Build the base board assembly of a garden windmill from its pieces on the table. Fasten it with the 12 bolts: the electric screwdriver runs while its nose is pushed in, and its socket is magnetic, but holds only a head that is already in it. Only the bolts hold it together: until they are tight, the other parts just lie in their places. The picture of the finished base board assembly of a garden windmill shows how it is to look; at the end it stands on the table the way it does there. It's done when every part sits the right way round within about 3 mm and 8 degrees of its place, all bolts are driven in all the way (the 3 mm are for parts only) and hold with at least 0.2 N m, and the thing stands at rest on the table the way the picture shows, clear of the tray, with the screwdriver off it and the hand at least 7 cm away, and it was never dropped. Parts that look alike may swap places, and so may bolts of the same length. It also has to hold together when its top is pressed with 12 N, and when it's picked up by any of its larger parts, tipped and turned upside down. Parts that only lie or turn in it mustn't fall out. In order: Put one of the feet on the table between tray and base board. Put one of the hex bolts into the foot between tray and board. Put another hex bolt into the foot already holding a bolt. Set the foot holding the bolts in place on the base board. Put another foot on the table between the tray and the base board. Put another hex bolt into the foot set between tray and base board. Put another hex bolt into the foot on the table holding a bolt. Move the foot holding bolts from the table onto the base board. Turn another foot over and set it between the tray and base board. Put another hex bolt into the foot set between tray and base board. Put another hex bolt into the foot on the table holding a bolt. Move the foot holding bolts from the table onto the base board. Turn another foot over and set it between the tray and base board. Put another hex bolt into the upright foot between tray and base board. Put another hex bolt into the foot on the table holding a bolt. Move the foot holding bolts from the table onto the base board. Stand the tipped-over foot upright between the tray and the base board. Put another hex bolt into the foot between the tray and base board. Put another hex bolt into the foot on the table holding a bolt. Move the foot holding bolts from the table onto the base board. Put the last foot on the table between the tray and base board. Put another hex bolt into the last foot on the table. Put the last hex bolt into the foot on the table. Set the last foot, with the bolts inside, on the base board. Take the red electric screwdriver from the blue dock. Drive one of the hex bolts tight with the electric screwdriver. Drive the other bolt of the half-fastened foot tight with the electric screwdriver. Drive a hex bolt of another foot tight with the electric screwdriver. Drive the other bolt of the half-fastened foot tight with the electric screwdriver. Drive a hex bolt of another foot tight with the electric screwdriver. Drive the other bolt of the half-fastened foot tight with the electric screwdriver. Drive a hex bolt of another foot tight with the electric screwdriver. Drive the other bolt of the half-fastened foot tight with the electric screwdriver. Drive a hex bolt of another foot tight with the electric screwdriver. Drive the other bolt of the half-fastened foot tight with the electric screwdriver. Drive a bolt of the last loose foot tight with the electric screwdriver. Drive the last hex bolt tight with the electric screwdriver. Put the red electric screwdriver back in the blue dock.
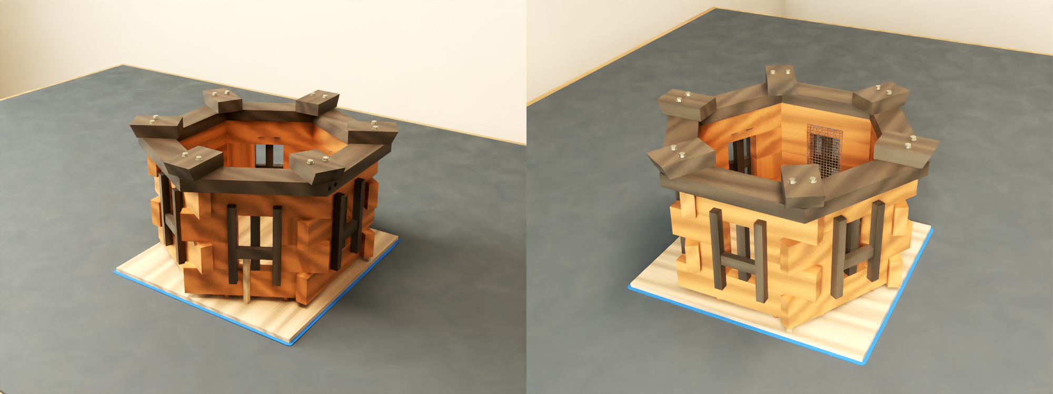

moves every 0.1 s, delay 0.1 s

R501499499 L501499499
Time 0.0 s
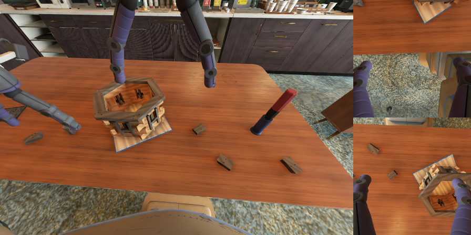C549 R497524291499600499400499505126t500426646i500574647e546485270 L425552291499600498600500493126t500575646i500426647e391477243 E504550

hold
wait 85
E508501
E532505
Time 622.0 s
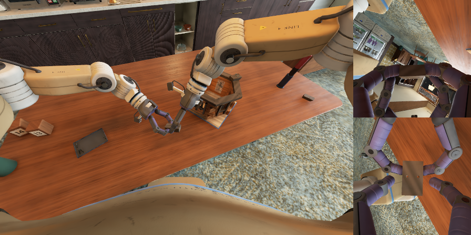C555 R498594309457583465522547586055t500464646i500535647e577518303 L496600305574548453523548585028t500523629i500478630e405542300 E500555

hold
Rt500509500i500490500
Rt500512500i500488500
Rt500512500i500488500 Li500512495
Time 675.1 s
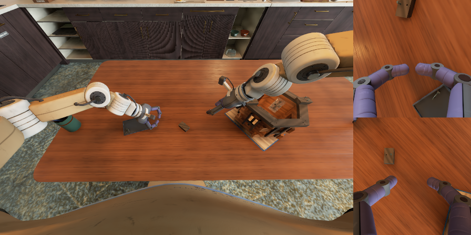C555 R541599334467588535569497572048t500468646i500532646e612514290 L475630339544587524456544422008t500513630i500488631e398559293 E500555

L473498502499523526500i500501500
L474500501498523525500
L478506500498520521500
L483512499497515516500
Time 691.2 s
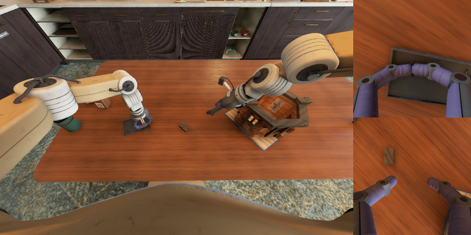C555 R541599334467588535569497572048t500468646i500532646e611514290 L456645337499600502416500445000t500507629i500493630e420554303 E500555

Lt500497498
Lt500496498i500506497
hold
hold
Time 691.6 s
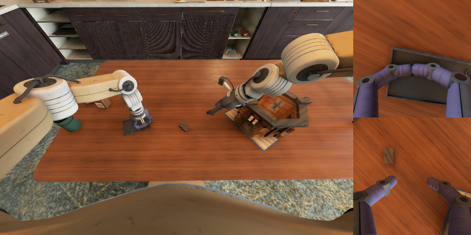C555 R541599334467588535569497572048t500468646i500532646e611514290 L456645337499600502416500445000t500507629i500494630e420554303 E500555

Li500507497
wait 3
Le503513497
hold
L499496498i500506496
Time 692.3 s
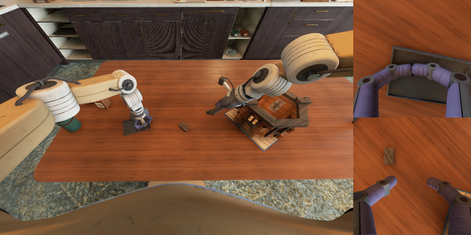C555 R541599334467588535569497572048t500468646i500532646e611514290 L456645337499600502416500445000t500507629i500494630e420557302 E500555

L500490498e501491503
L500485499
L500483498e500483505
L500487498
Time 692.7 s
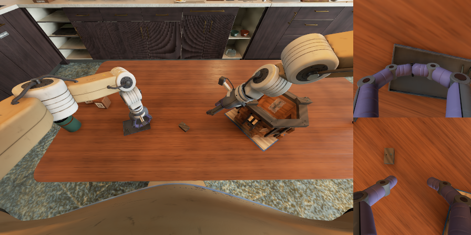C555 R541599334467588535569497572048t500468646i500532646e611514290 L456641337499600502416500445000t500507629i500494630e419553303 E500555

hold
hold
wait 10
L500497499
L500495499
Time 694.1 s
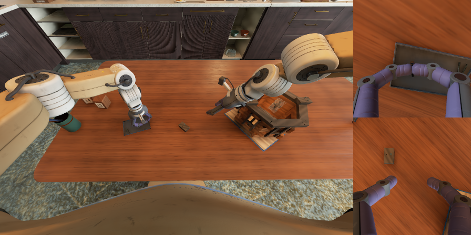C555 R541599334467588535569497572048t500468646i500532646e611514290 L456640337499600502416500445000t500507629i500494630e419552303 E500555

L501491499e501490502
L503488498501498498500
L507487498501495496500e495487501
L511490498502490493500
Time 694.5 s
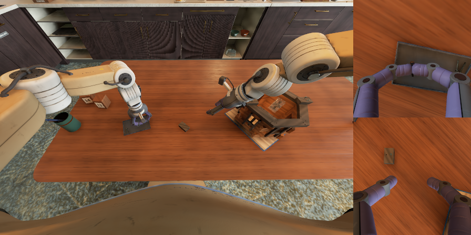C555 R541598334467588535569498572048t500468646i500532646e611514290 L457636337500600503417502444000t500507629i500494630e417547304 E500555

L514493497503487491500t500496498i500507496
L515496497503486490500t500498499i500504497
L517497498502487490500e491505497
L518497499502487490500
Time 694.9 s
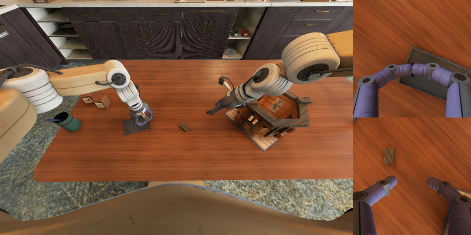C555 R541599334467588535569497572048t500468646i500532646e611514290 L463633337511599508430514430000t500507629i500494630e412548302 E500555

L519497498501487489500
L517497498501487489500
L517497499501487489500
L518497499501487488500
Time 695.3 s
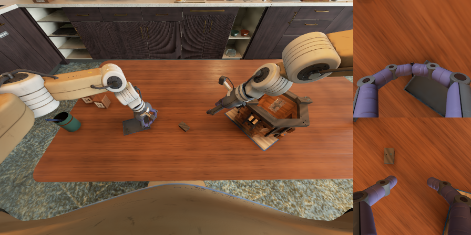C555 R541598334467588535569498572048t500468646i500532646e611514290 L471632337524596513447524419000t500507629i500494630e409552300 E500555

L519497498500487488500
L518497498499488489500
L519497498499488488500
L519497498499488488500
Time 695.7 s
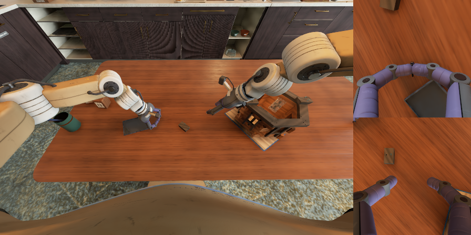C555 R541598334467588535569497572048t500468646i500532646e611514290 L479632337536591518467531411000t500507629i500494630e406557298 E500555

L518497498499488488500
L518497498498488487500
L517497498498489487500i500505497
L518497498497489487500t500497499i500506497
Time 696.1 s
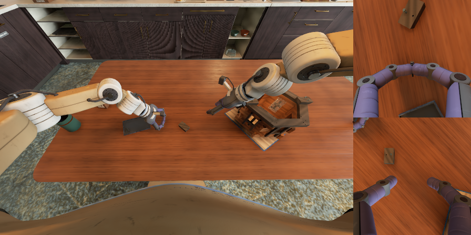C555 R541598334467588535569497572048t500468646i500532646e611514290 L487631336548585523488532406000t500507629i500494630e404563295 E500555

L518497498497489487500i500507496
L518498497497489487500t500496498
L518498497497490487500i500508495
L518498498496490487500
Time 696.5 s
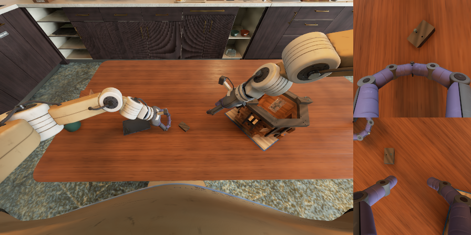C555 R541598334467588535569497572048t500468646i500532646e611514290 L495630336559576527509528404000t500507630i500494630e404570291 E500555

L518498498495490486500
L518499498495491486500
L518498498496491486500
L518498498495491486500
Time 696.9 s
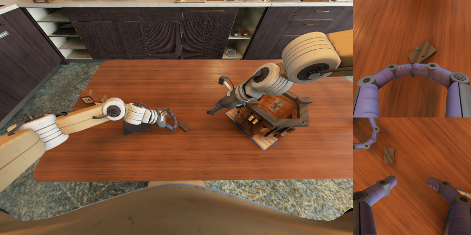C555 R541598334467588535569497572048t500468646i500532646e611514290 L503630336568566531526517405000t500507630i500494630e405578287 E500555

L515499498495492486500
L513502498495493486500
L512506498495494488500
L510510498497496493500
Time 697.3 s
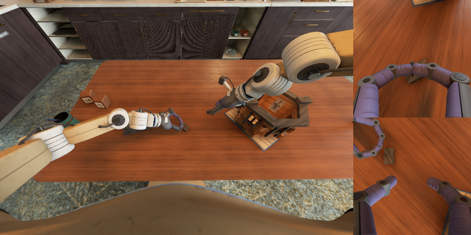C555 R541598334467588535569497572048t500468646i500532646e611514290 L509630335576555534539503408000t500507630i500494630e408585282 E500555

L508512498
L504511498
L501507499
hold
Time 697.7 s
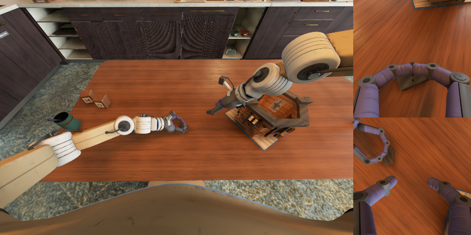C555 R541598334467588535569497572048t500468646i500532646e611514290 L512636335578552535541500409000t500507630i500494630e411587280 E500555

hold
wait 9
L499499499
L498501499
L498502499
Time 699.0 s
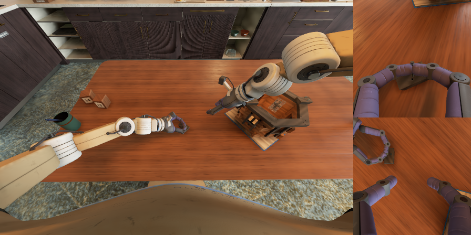C555 R541598334467588535569497572048t500468646i500532646e611514290 L512636335578552535541500409000t500507630i500494630e411588280 E500555

L498502499
L499501499
L499500499
hold
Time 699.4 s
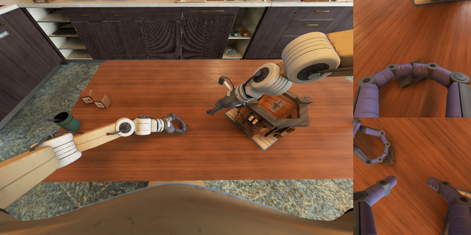C555 R541598334467588535569497572048t500468646i500532646e611514290 L512637335578552535541500409000t500507630i500494630e411588280 E500555

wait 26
Li500508494
hold
hold
hold
hold
hold
hold
hold
hold
hold
hold
hold
hold
hold
hold
hold
hold
hold
hold
hold
L500500499
L500503500
L500504499501500497500
L499502499502500494500
